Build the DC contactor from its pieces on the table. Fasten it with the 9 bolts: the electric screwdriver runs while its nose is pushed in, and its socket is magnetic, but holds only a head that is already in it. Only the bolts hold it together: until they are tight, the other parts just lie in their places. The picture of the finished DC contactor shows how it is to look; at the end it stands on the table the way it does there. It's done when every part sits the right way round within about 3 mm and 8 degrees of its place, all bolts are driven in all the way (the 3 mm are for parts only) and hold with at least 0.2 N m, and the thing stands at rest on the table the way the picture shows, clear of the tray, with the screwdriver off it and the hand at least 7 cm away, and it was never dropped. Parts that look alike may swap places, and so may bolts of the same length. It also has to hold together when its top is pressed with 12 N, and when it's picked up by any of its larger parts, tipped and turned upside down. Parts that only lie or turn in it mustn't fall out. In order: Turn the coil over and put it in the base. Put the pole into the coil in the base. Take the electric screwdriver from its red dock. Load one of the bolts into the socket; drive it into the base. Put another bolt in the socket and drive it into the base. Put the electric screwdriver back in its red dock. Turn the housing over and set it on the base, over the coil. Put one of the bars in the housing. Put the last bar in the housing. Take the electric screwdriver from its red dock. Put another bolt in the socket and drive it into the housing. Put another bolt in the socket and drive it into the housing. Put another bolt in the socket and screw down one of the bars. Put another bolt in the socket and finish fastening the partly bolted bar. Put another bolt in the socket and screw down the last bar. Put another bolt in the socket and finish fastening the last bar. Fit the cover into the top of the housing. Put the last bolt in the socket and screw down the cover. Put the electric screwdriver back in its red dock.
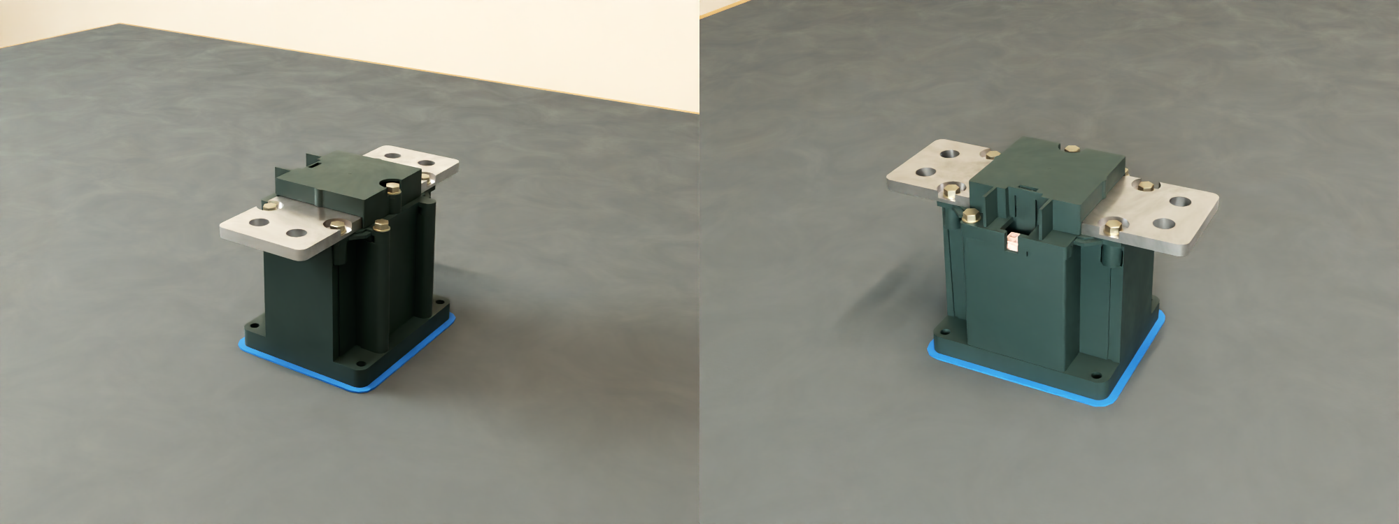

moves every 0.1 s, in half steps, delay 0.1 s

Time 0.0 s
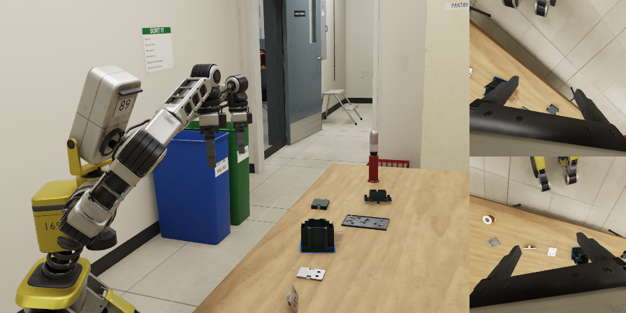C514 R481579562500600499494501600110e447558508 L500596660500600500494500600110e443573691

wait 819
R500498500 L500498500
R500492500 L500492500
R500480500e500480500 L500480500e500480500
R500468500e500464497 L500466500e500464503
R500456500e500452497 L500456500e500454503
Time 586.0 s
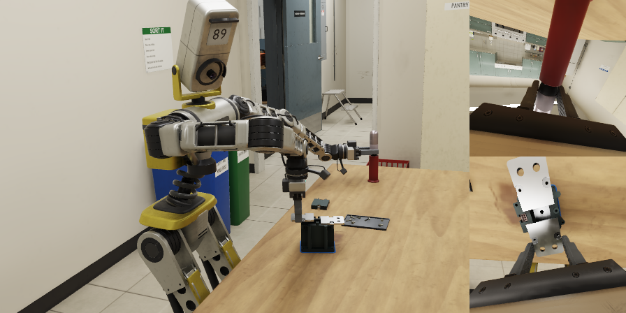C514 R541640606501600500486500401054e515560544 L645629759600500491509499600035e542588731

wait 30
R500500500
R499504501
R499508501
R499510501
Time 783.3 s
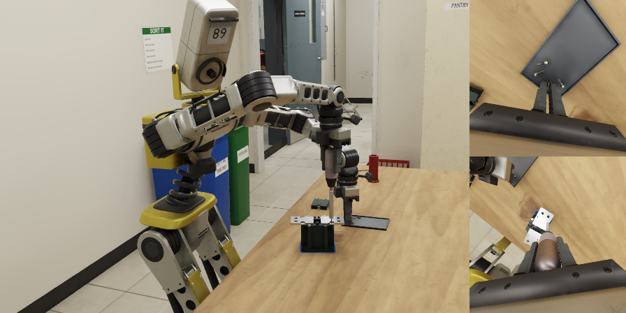C514 R565601598500600500558500418035e511534551 L589661650500600500506500400007e559584711

R500502500 L507500502
L510500502
R500500500 L510500502
L510498502
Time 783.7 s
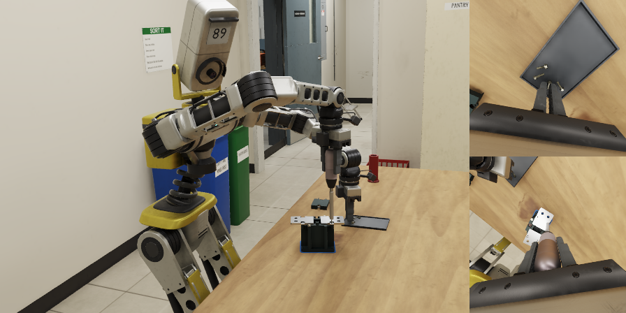C514 R565602598500600500558500418035e512535551 L591662650500600500506500400007e559584711

L508498503
L507500502
hold
hold
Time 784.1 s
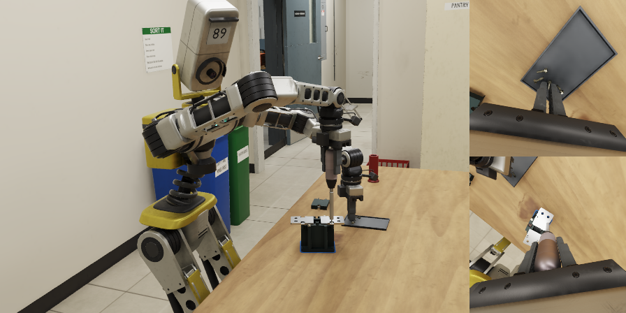C514 R565602598500600500558500418035e512535551 L593661651500600500506500400007e559584710

hold
hold
hold
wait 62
R500500500 L499500499500496500500
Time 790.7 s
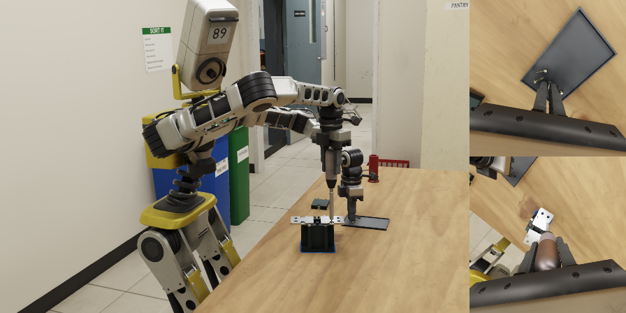C514 R565602598500600500558500418035e512535551 L593661651500600500506500400007e559584710

R500504500 L497500497500488500500
R500508500 L496504496500486500500
R499512501 L497508497
R500512500 L499508499
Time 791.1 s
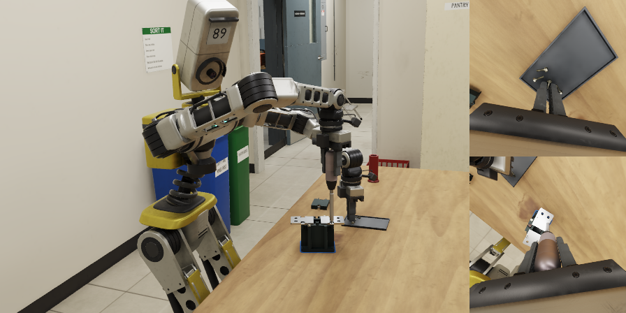C514 R565604598500600500558500418035e512535551 L592662650500600500513500401007e559585710

R500512500
R500512500
R500510500
L500500500500500500494
